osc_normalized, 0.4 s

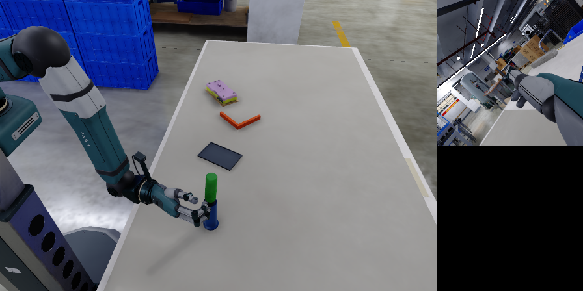R -59 -640 976, 40 -92 0, -92 -40 0, 0, tips 64 95 80, 23 80 105, 5 84 111. Base. Camera -519 -735 1551, 74 11 -66, 14 -99 0

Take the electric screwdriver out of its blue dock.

[0.079, -0.052, -0.082, 0.001, -0.001, 0.043, 1.00, 0.000, 0.000, 0.000, 0.000, 0.000, 0.000, 0.000, 0.000, 0.000, 0.000, 0.000, 0.000]
